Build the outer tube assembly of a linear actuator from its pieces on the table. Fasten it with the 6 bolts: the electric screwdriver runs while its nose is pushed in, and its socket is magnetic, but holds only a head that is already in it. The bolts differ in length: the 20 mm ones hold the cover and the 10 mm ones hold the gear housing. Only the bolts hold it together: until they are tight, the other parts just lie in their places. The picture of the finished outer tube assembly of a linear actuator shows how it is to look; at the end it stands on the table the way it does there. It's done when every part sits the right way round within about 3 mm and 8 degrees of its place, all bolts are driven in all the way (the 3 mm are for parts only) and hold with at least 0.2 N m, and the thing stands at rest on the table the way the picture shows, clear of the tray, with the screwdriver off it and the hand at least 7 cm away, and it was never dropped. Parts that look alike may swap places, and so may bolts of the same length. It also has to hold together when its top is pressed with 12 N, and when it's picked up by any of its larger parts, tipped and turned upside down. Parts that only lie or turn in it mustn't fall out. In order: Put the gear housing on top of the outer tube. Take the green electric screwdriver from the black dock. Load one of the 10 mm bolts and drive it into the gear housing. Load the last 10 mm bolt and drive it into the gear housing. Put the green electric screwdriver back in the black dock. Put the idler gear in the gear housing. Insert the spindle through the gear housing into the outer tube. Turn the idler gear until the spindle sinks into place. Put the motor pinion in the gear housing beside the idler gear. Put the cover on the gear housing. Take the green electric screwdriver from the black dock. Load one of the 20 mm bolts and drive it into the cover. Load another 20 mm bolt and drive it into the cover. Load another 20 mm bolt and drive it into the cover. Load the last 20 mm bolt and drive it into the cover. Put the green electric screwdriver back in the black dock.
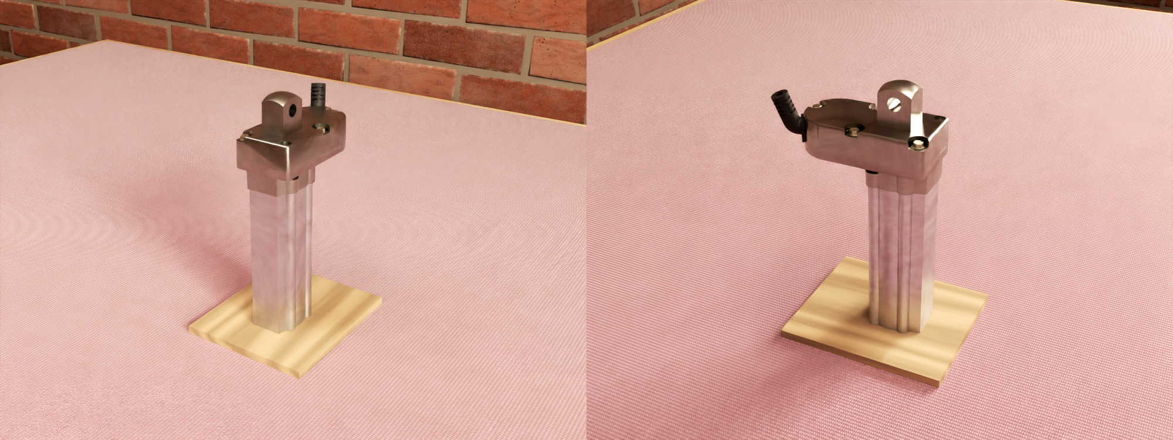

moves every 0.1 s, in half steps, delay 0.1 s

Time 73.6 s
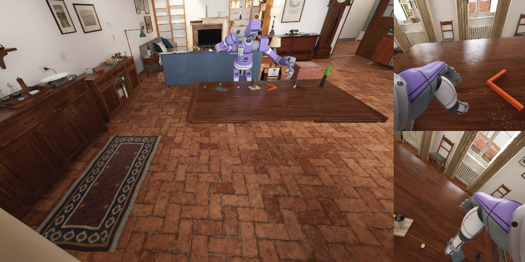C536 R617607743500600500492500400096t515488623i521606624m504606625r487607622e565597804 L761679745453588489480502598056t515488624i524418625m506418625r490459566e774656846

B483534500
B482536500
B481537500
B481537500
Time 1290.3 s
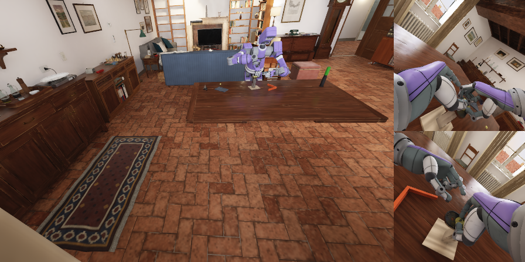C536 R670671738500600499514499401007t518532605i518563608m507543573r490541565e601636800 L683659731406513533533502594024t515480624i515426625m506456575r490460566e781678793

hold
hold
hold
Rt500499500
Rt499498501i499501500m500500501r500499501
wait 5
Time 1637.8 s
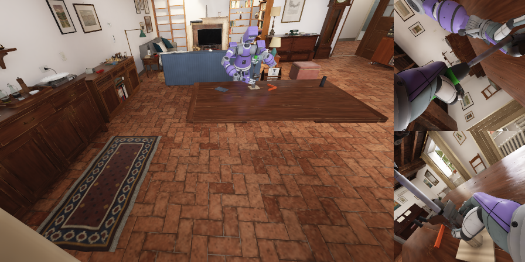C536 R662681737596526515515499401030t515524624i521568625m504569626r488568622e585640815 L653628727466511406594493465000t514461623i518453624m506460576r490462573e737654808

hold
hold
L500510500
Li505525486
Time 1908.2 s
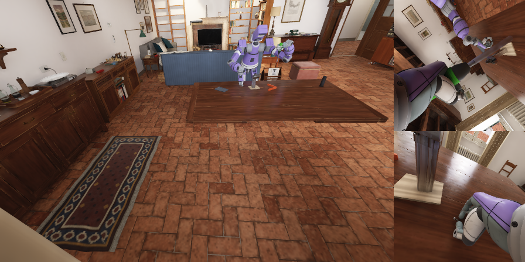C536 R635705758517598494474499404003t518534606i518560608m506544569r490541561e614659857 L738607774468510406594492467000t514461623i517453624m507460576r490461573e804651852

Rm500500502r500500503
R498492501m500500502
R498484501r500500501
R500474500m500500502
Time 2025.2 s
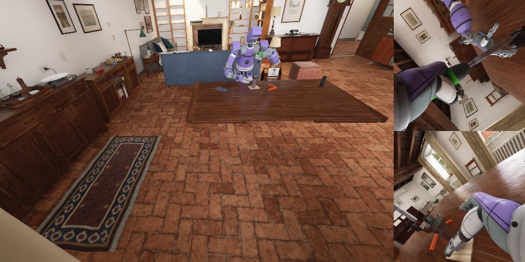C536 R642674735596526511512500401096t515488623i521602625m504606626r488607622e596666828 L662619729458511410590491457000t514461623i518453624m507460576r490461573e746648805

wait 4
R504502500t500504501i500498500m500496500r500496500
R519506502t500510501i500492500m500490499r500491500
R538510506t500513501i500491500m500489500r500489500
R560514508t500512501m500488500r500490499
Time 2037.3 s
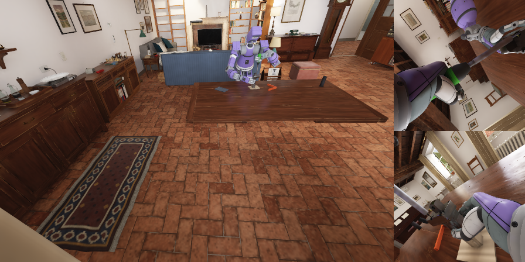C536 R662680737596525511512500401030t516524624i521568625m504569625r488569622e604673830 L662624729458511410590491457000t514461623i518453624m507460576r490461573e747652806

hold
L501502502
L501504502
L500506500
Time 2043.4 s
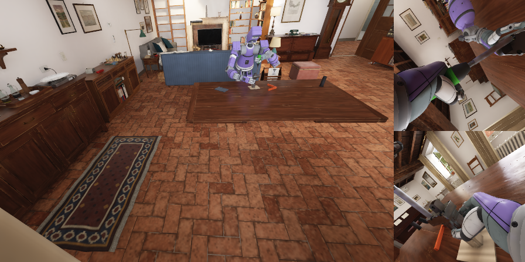C536 R662680737596525511512500401029t516524624i521568625m504569625r488570622e604673830 L662627729458511410590491457000t514461623i518453624m507460576r490461573e747653807

L502502499
L501502502
L499502503
hold
L496500502
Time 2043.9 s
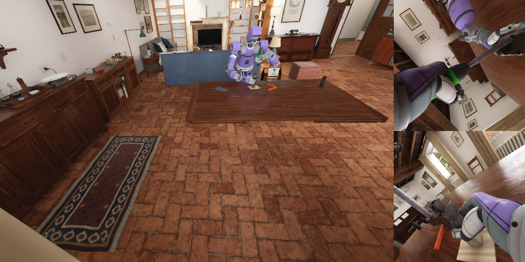C536 R662680737596525511512500401030t516524624i521568625m504569625r488570622e604673830 L662627729458511410590491457000t514461623i518453624m507460576r490461573e747653807

L496500500i505524487
hold
L498498496
L500498496i505525486
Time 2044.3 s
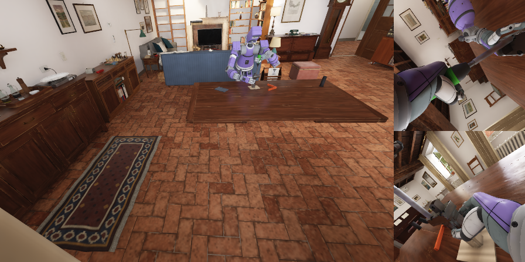C536 R662680737596525511512500401029t516524624i521568625m504569625r488570622e604673830 L662627729458512410590491457000t514461623i517453624m507460576r490461573e747653807

L503498496
L504498498
L504500500
L505500502
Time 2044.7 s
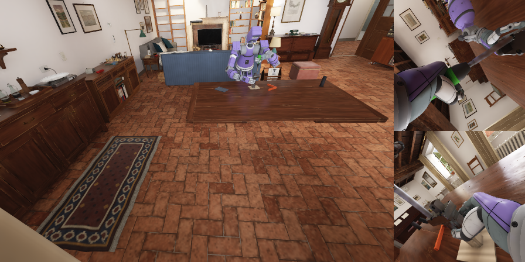C536 R662680737596525511512500401029t516524624i521568625m504569625r488570622e604673830 L662627729458512410590491457000t514461623i518453624m507460576r490461573e747653807

L504500503
L500500504
hold
L497500504
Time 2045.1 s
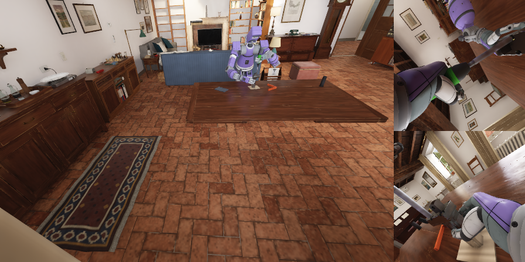C536 R662680737596525511512500401030t516524624i521568625m504569625r488570622e604673830 L663627729458512410590491457000t514461623i518453624m507460576r490461573e747653807

L495500503
L494500501
L496500497
L501498497
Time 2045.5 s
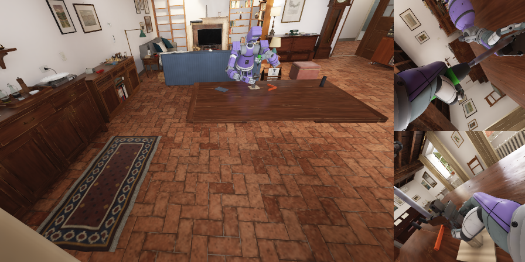C536 R662680737596525511512500401029t516524624i521568625m504569625r488570622e604673830 L662627730458511410590491457000t514461623i518453624m507460576r490461573e747653807

L504498498
hold
hold
hold
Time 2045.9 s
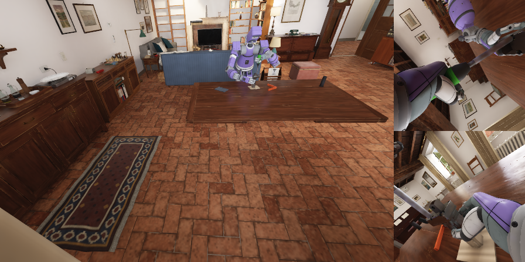C536 R662680737596525511512500401030t516524624i521568625m504569625r488570622e604673830 L662627729458512410590491457000t514461623i518453624m507460576r490461573e747653807

hold
Le481516503
hold
hold
hold
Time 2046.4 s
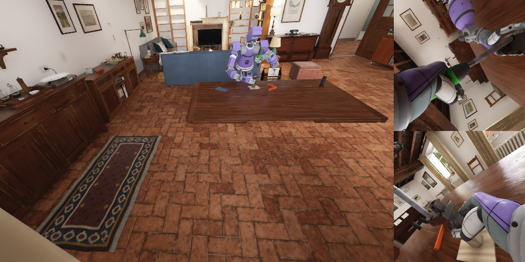C536 R662680737596525511512500401030t516524624i521568625m504569625r488570622e604673830 L662627729458511410590491457000t514461623i518453624m507460576r490461573e745656808

L500502500
L499506498
L500510500
L500512500
hold
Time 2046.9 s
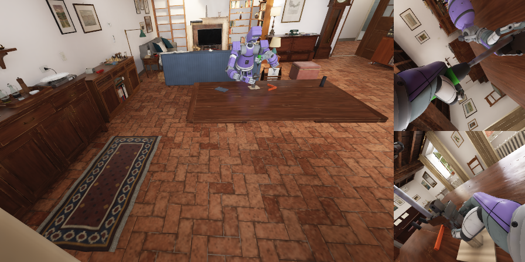C536 R662680737596525511512500401030t516524624i521568625m504569625r488570622e604673830 L662627729458511410590491457000t514461623i518453624m507460576r490461573e745656808

hold
L499508498500500500500
L499510498
hold
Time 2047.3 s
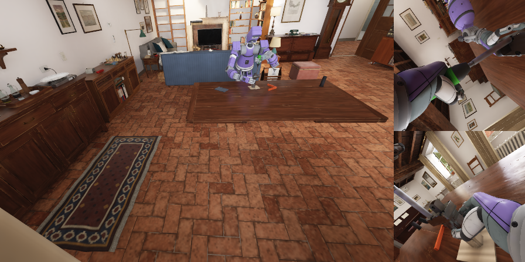C536 R662680738596525511512500401030t516524624i521568625m504569625r488570622e604673830 L662628729458512410590491457000t514461623i518453624m507460576r490461573e745656808

hold
hold
hold
L500510500
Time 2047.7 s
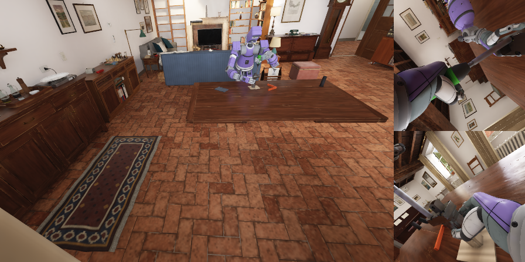C536 R662680738596525511512500401030t516524624i521568625m504569625r488570622e604673830 L662628729458512410590491457000t514461623i518453624m507460576r490461573e745656808

hold
hold
hold
hold
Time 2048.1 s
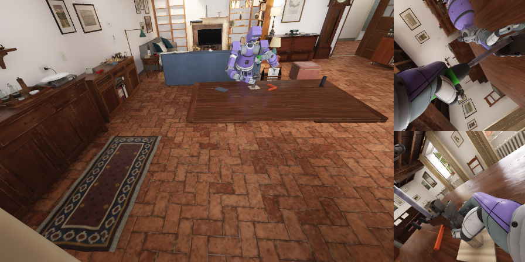C536 R662680738596525511512500401030t516524624i521568625m504569625r488570622e604673830 L662628729458512410590491457000t514461623i518453624m507460576r490461573e745656808

hold
hold
Lt509474488
L499510498
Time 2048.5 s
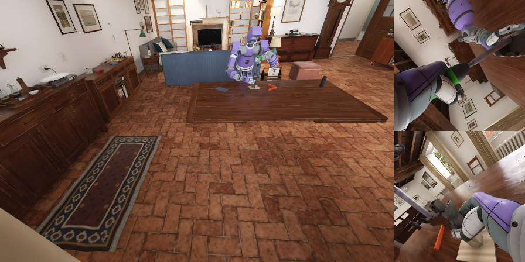C536 R662680738596525511512500401030t516524624i521568625m504569625r488570622e604673830 L662628729458512410590491457000t514461623i518453624m507460576r490461573e745656808

hold
hold
hold
hold
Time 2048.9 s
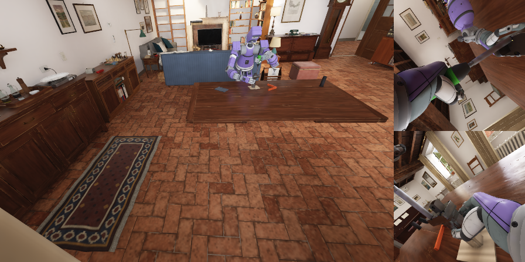C536 R662680738596525511512500401030t516524624i521568625m504569625r488570622e604673830 L662628729458512410590491457000t514461623i518453624m507460576r490461573e745656808

L500510500
hold
hold
hold
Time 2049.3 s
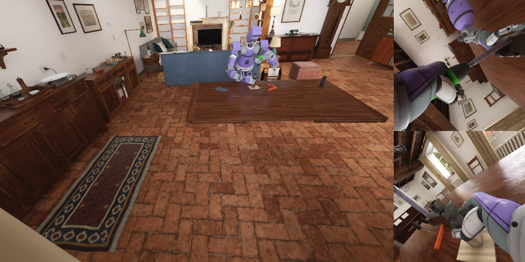C536 R662680738596525511512500401030t516524624i521568625m504569625r488570622e604673830 L662629729458512410590491457000t514461623i518453624m507460576r490461573e745656808

hold
hold
L499510498
hold
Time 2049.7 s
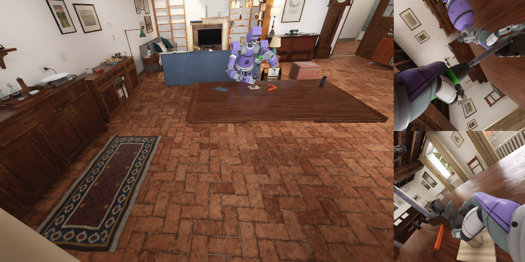C536 R662680738596525511512500401030t516524624i521568625m504569625r488570622e604673830 L662629729458512410590491457000t514461623i518453624m507460576r490461573e745656808

hold
hold
L500510500
hold
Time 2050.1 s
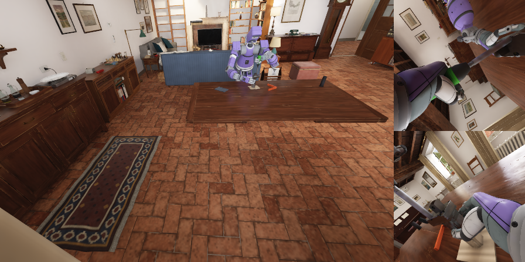C536 R662680738596525511512500401030t516524624i521568625m504569625r488570622e604673830 L662629729458512410590491457000t514461623i518453624m507460576r490461573e745656808

hold
Rm501493498
hold
hold
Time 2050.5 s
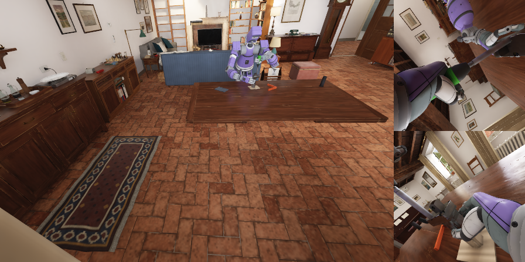C536 R662680738596525511512500401030t516524624i521568625m504569625r488570622e604673830 L662629729458512410590491457000t514461623i518453624m507460576r490461573e745656808

hold
L498510501
hold
L499510498
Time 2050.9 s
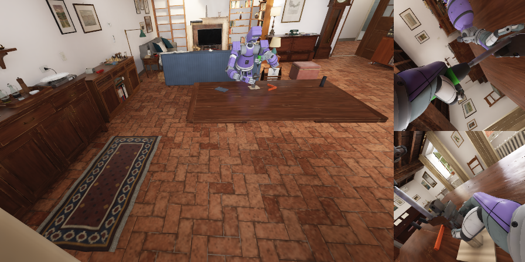C536 R662680738596525511512500401030t516524624i521568625m505569625r488570622e604673830 L662629729458512410590491457000t514461623i518453624m507460576r490461573e745657808

hold
hold
hold
hold
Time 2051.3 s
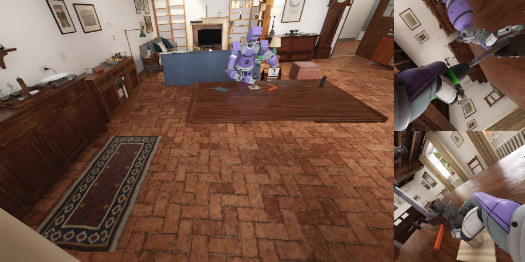C536 R662680738596525511512500401030t516524624i521568625m505569625r488570622e604673830 L662629729458512410590491457000t514461623i518453624m507460576r490461573e745657808

L500510500
Li505525486
hold
hold
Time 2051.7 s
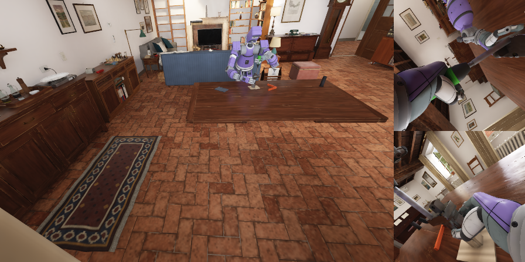C536 R662680738596525511512500401030t516524624i521568625m505569625r488570622e604673830 L662629729458512410590491457000t514461623i518453624m507460576r490461573e745657808

hold
hold
Rm499493498 L499510498
hold
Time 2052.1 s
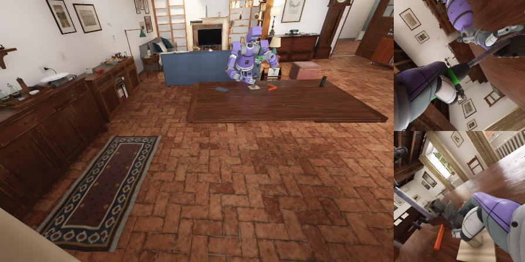C536 R662680738596525511512500401030t516524624i521568625m505569625r488570622e604673830 L662630729458512410590491457000t514461623i517453624m507460576r490461573e745657808

L498510501
L498510501
hold
hold
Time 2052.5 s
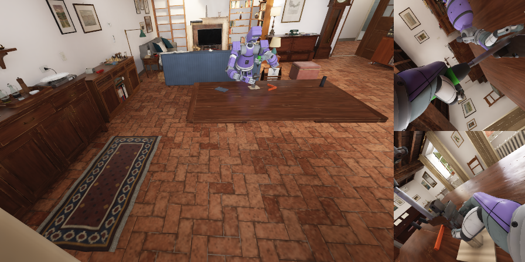C536 R662680738596525511512500401030t516524624i520568625m504569625r488570622e604673830 L662630729458512410590491457000t514461623i517453624m507460576r490461573e745657808

hold
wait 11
L500508500
L499504498
L499498498
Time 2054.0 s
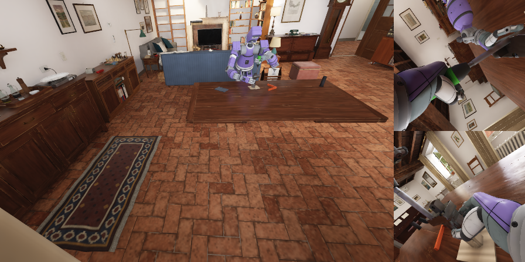C536 R662680738596525511512500401030t516524624i520568625m504569625r488570622e604673830 L662630729458512410590491457000t514461623i517453624m507460576r490461573e745657808

L500494500
L500484500
L500468500
L500446500
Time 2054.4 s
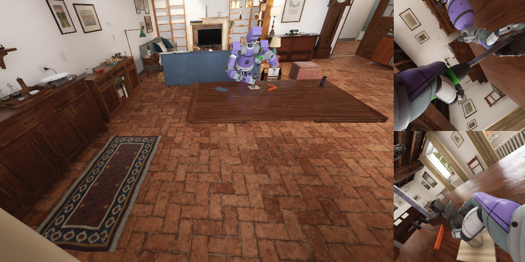C536 R662680737596525511512500401030t516523624i520568625m504568625r488569622e604673830 L662627729458511410590491457000t514461623i517453624m507460576r490461573e745656808

L500432500
L500418500
L500414500
L500426500
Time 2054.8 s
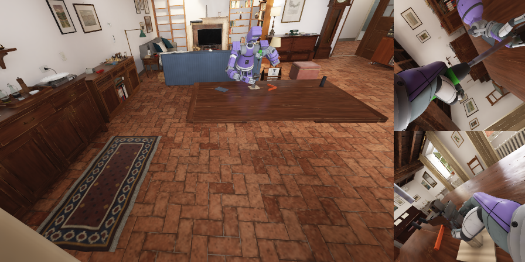C536 R662680738596525511512500401030t516523624i520568625m504568625r488569622e604673830 L662612729458511410590491457000t514461623i517453624m507460576r490461573e743648804

L500448500
L500472500
L500488500
hold
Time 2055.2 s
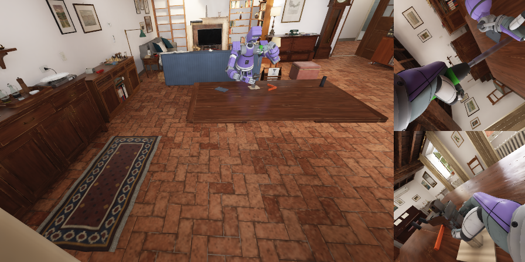C536 R662680738596525511512500401030t516523624i520568625m504568625r488569622e604673830 L662603729458511410590491457000t514461623i517453624m507460576r490461573e741640801

hold
hold
hold
hold
hold
hold
hold
hold
hold
hold
Rm501493498
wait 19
Lt509475489
hold
hold
hold
hold
hold
hold
hold
hold
hold
hold
Lt508474488
hold
Rt499513497
hold
hold
hold
Rt498513497
hold
hold
Ri500489497
hold
hold
Rm499493498
hold
hold
hold
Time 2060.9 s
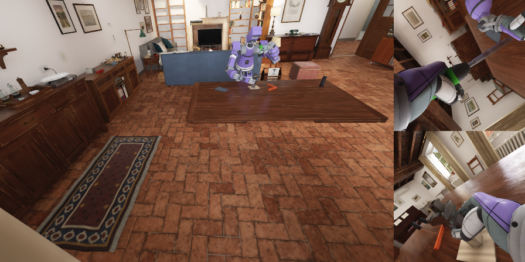C536 R662680737596525511512500401029t516523624i521568625m505568625r488569622e604673830 L662603729458511410590491457000t514461623i517453624m507460576r490461573e741640801

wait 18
Rm501493497
hold
hold
Rm500493498
hold
hold
hold
hold
hold
hold
hold
hold
hold
hold
hold
hold
Rt498511498i499491498m500494498
Rt499504499i500497499m500498499
Rt500499500i500501500m500501500r500501500
Rt500499500i500501500m500501500
Rt500498500i500501500m500502500r500502500
Rt500498500i500502500m500502500r500503500
Rt500495500i500506500m500506500r500506500
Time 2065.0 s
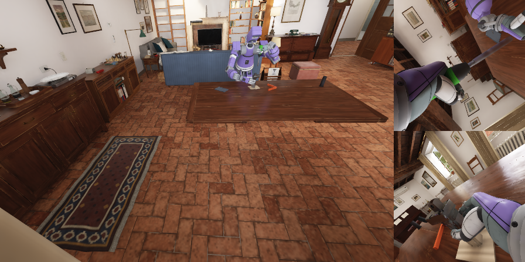C536 R662681738596526512512500401033t516522624i521570625m504570625r488571622e604673830 L662603729458511410590491457000t514461623i517453624m507460576r490461573e741640801

Rt499493500i500510500m500508500r500509499
Ri500508500
Ri500504500r500504499
Rr500501500
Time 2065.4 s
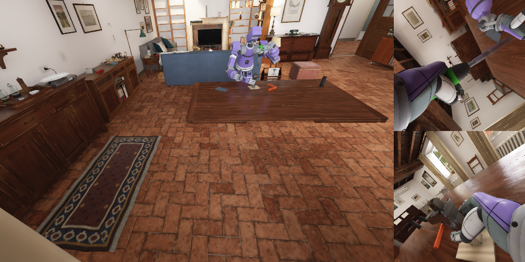C536 R662681738596526512512500401048t515515624i521579626m504578625r488579622e604673830 L662603729458511410590491457000t514461623i517453624m507460576r490461573e741640801

hold
Rt500498501i500501500m500502500r500501500
Rt500494501i500506500m500506500r500505500
hold
Ri500504500r500504500
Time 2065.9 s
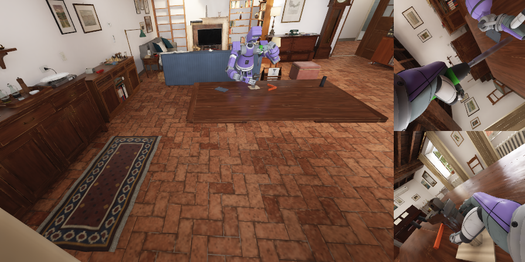C536 R662681738596526512512500401057t515511625i521583626m504583625r488583622e604673830 L662603729458511410590491457000t514461623i517453624m507460576r490461573e741640801

R498500501m500502500r500502500
R486496498t500495500i500504500m500505500r500505500
R470492497e483488497
R451486495
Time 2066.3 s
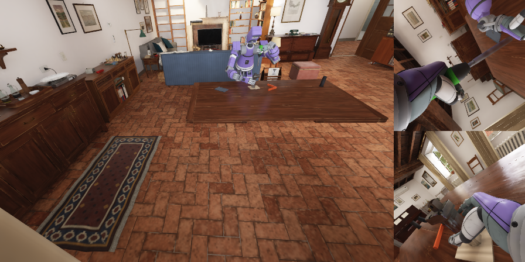C536 R660681738596526512512500401066t515506625i521587626m504588625r488588622e604673830 L662603729458511410590491457000t514461623i517453624m507460576r490461573e741640801

R434482493
R422480492
R425480492
R437482495
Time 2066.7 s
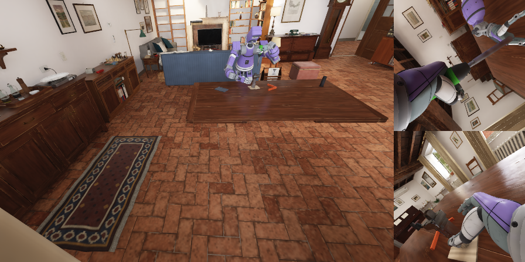C536 R646677736596526512512500401070t515504625i521589626m504590625r488590622e599668829 L662603729458511410590491457000t514461623i517453624m507460576r490461573e741640801

R456486497
R477494498
hold
hold
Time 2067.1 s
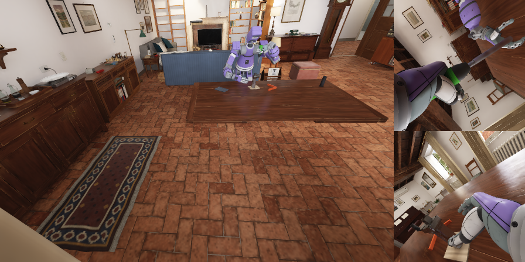C536 R638675735596526512512500401070t515504625i521589626m504590625r488590622e596664827 L662603729458511410590491457000t514461623i517453624m507460576r490461573e741640801

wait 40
Lt507474488
hold
hold
hold
Lt508474488
hold
hold
hold
hold
hold
Rt500498500i499503500m500493498r500498500
Rt500493500i497509500m500474489r500480495
Rt500488499i495514499m501461471r501460479 Lt509474488
Rt500487498i495513498m502464459r502455455
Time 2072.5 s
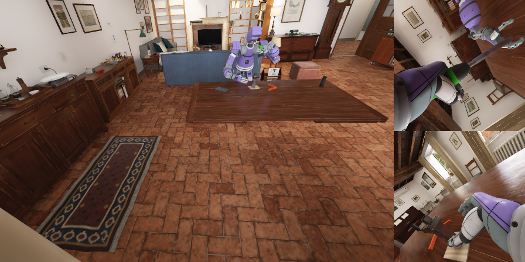C536 R638675735596526512512500401070t515503625i521591626m504585624r488589622e596664827 L662603729458511410590491457000t513461623i518453624m507460576r490461573e741640801

Rt500491498m502480465r502472452
Rt500495499
Rm500498493r501499487
Rm500500495r500500496
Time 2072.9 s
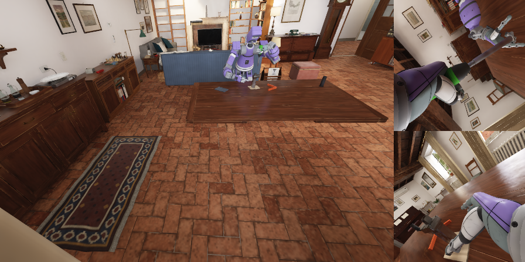C536 R638675735596526512512500401071t515489623i515605624m506544579r490540570e596664827 L662603729458511410590491457000t514461623i518453624m507460576r490461573e741640801

Rr500500498
hold
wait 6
Rt500501500i500499500
R497500504499498503500t500506502i500494502
